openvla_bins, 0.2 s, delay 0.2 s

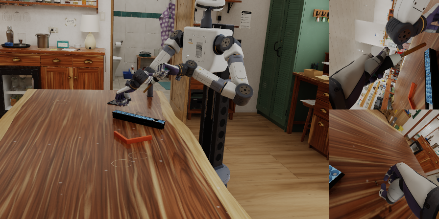R -249 -18 1985, -8 95 29, -88 -20 42, 2, tips 18 35 106, 18 59 108, 7 44 74, -10 40 66, -21 39 60. L -47 -154 1780, -51 68 -52, 79 62 3, 0, tips 67 -95 78, 21 -32 80, 6 -26 65, -11 -25 57, -27 -27 51. Base. Camera 574, 5 -96 -28

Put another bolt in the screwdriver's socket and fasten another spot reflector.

127 130 128 128 129 128 6 128 128 128 128 128 128 128 128 128 128 128 128 128 128 128 128 128 128 128 128 128 0 128 128 128 128 128 128 128 128 128 128 128 128 128 128 128 128 128 128
